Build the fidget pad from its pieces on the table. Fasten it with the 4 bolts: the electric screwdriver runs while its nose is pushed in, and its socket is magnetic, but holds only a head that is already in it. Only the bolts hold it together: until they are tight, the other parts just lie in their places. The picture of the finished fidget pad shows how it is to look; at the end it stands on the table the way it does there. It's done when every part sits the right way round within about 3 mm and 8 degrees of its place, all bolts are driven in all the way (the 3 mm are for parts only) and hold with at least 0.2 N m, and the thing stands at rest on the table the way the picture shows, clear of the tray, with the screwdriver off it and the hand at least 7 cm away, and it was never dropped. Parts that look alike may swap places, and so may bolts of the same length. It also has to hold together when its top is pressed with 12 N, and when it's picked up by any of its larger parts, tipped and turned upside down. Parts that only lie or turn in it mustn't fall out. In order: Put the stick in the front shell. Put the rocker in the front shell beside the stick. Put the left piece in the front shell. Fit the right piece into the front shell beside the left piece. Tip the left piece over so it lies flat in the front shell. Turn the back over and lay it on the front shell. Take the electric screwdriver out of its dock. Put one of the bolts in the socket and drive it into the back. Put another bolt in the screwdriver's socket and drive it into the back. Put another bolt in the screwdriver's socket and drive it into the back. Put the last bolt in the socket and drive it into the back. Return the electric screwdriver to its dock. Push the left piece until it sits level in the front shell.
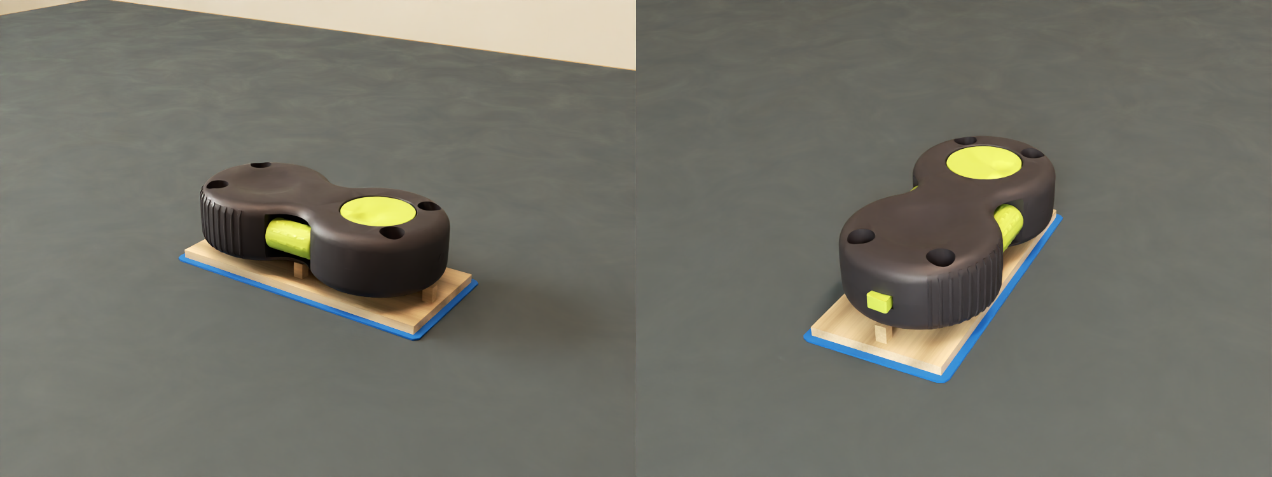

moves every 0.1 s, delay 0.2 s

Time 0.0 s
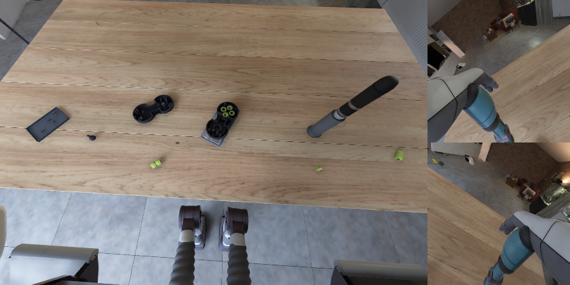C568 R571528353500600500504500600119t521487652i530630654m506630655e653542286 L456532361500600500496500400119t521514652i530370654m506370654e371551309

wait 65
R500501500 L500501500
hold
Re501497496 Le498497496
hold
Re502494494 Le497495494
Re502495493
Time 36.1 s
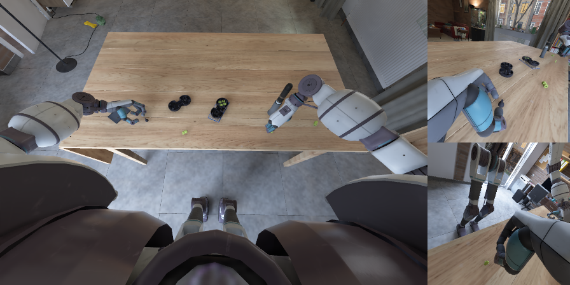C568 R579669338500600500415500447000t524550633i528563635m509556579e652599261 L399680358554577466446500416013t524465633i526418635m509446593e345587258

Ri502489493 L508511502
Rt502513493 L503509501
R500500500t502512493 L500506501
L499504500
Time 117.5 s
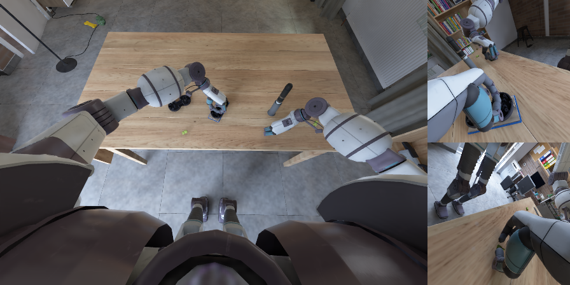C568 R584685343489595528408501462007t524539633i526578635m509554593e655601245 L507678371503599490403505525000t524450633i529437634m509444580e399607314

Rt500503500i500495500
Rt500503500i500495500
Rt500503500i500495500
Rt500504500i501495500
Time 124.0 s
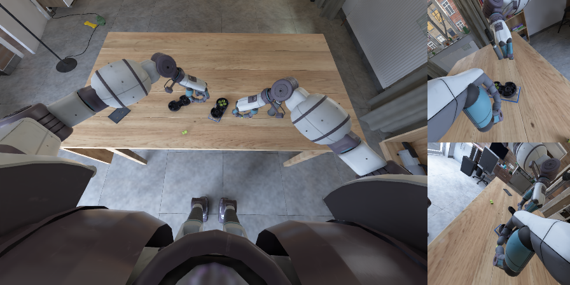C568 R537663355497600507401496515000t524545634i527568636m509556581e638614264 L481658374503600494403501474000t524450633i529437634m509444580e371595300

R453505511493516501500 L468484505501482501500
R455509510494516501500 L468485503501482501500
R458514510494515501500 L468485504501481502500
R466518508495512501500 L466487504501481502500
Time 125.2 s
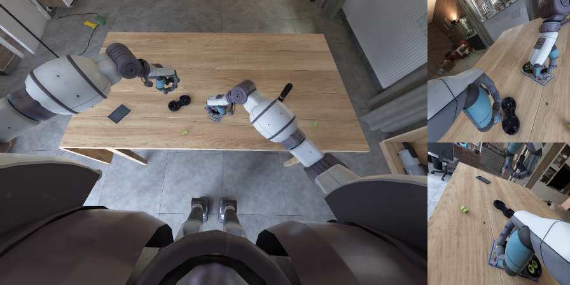C568 R503676363493599490415500553000t524545634i527568636m509556581e607632275 L448642378500600500439500421000t524450633i529437634m509444580e349580279

L500500500
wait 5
Ri501497498
hold
hold
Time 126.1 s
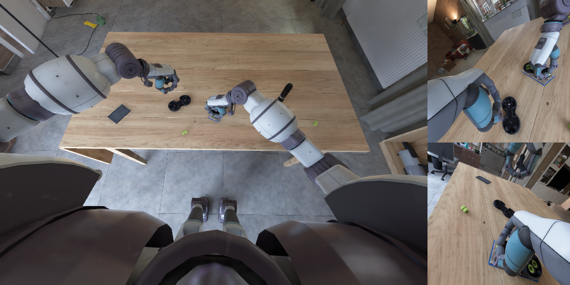C568 R503676362493599490415500553000t524545634i527568636m509556581e608632275 L448643378500600500439500421000t524450633i529437634m509444580e349580279

hold
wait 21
Rt501504498
hold
hold
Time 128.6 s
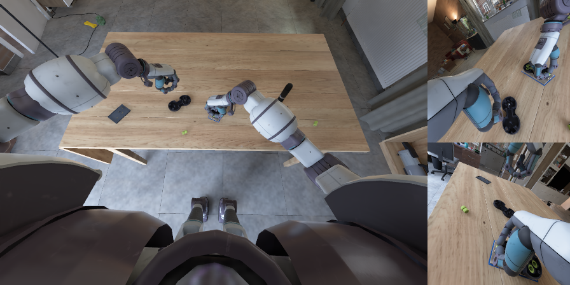C568 R503676362493599490415500553000t524545633i528568636m509556581e608632275 L448643378500600500439500421000t524450633i529437634m509444580e349580279

hold
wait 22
L500503499501499500500
L501508497502498501500
L503516493505496502500
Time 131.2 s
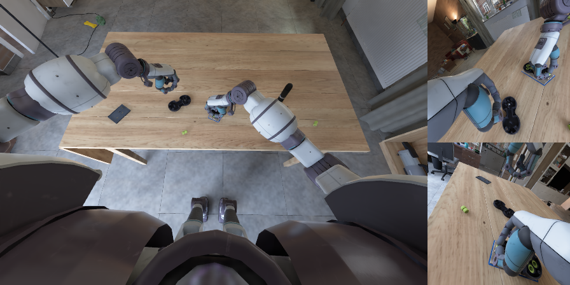C568 R503676362493599490415500553000t524545633i528568636m509556581e608632275 L448643378500600500439500421000t524450633i529437634m509444580e349580279

L505523490507494502500
L507532488510492503500
L508539486512490504500e507528482
L509544485513489504500
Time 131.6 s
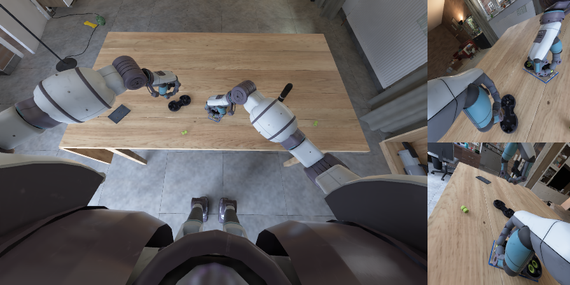C568 R503676362493599490415500553000t524545633i528568636m509556581e608632275 L449650376498600507444504417000t524450633i529437634m509444580e349583276

L509544486513489504500
L508542487512490504500
L507536489512491503500
L504526492509493503500
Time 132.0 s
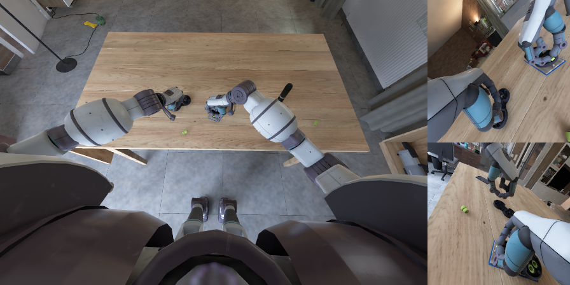C568 R503676363493599490415500553000t524545633i528568636m509556581e608632275 L452667371490597522457516411000t524450633i529437634m509444580e354597269

L503518494506495502500
L501509498504497502500
hold
hold
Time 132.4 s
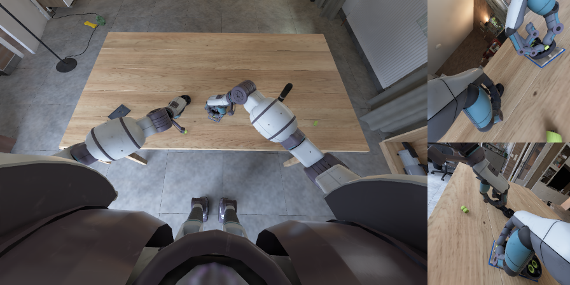C568 R503676363493599490415500553000t524545633i528568636m509556581e608632275 L454677369485594531464524410000t524450633i529437634m509444580e360609261

Ri500497499
hold
hold
Ri501496498
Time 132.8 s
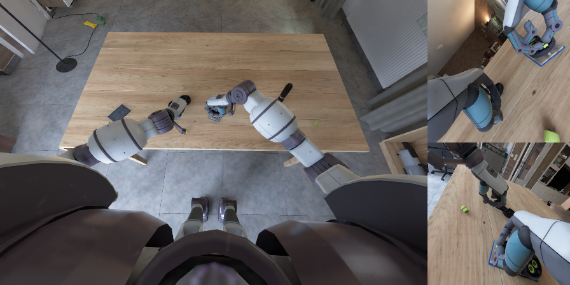C568 R503676363493599490415500553000t524545633i527568636m509556581e608632275 L454677369484593532464525410000t524450633i529437634m509444580e361611260

hold
hold
hold
hold
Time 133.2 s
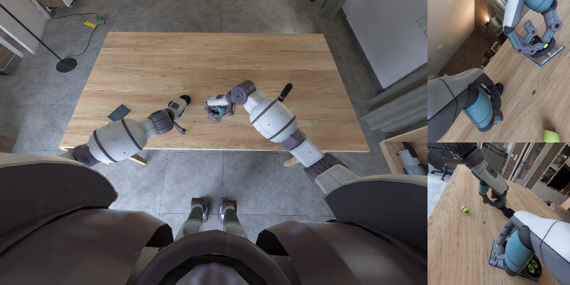C568 R503676363493599490415500553000t525546633i528568636m509556581e608632275 L454677369484593532464525410000t524450633i529437634m509444580e361611260

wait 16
Ri501495497
hold
hold
hold
hold
